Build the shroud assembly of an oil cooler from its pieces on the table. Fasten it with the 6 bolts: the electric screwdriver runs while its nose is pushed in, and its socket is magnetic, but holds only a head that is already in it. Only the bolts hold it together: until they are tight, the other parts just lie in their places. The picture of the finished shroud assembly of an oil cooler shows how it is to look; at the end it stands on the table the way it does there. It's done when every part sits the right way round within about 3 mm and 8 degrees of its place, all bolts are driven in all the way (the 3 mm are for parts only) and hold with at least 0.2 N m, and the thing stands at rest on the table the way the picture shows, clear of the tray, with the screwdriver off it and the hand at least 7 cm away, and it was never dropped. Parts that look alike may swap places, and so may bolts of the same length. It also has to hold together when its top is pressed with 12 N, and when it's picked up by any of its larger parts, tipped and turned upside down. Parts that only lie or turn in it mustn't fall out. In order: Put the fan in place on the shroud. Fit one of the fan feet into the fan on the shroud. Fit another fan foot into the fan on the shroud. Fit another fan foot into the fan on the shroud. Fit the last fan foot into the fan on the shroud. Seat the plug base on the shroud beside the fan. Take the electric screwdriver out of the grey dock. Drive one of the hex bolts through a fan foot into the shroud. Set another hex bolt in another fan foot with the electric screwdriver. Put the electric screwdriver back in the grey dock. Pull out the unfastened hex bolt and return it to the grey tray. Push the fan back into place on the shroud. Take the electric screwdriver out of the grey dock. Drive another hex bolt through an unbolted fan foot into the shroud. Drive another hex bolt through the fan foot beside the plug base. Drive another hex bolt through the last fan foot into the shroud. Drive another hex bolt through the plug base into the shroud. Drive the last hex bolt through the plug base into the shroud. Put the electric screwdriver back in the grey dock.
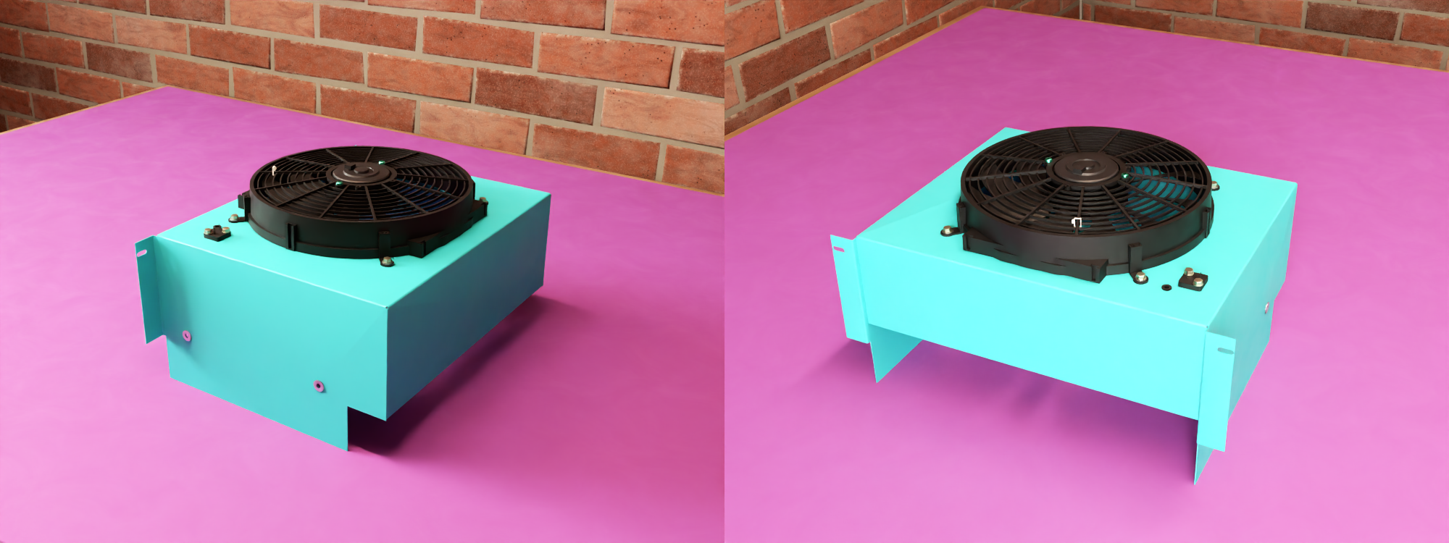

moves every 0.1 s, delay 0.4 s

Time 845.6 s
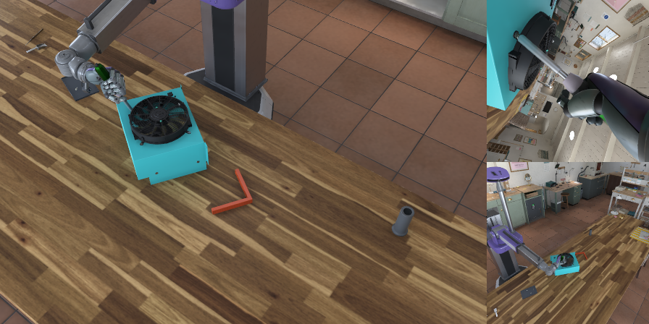C550 R402769535534513407593482531000t535564602i519532575m506529574r492527569l482529564e372761594

R500500502
R501499502500498500500
R502499502499496500500
R502499502499495499500l502501493
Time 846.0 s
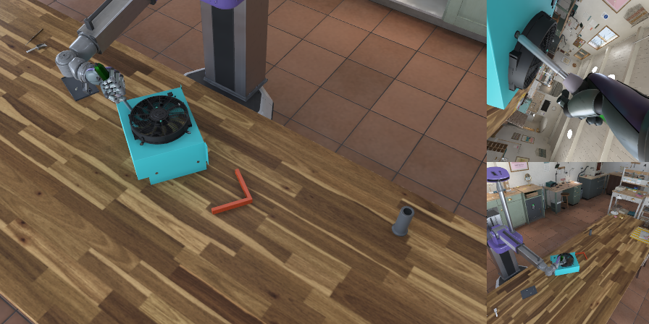C550 R402770535534512407593481532000t535564602i519532575m506529574r492527569l482529564e372762594

R502499503499495499500
R499500502501501500500
R497500500502507502500
R496500500503511502500
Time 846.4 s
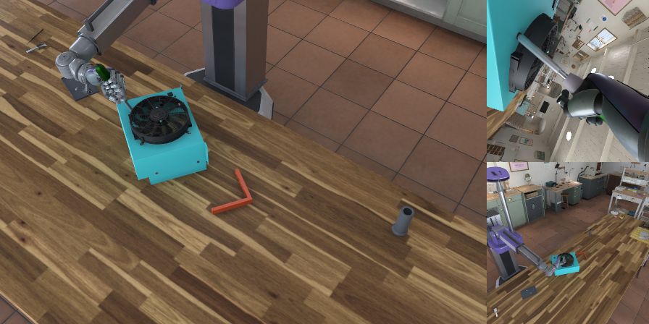C550 R403770536537511408592481535000t535564602i519532575m506529574r492527569l482529564e371763593

R497500501503510502500
R499499502501503501500
R502499502498495499500
R502499502498494499500
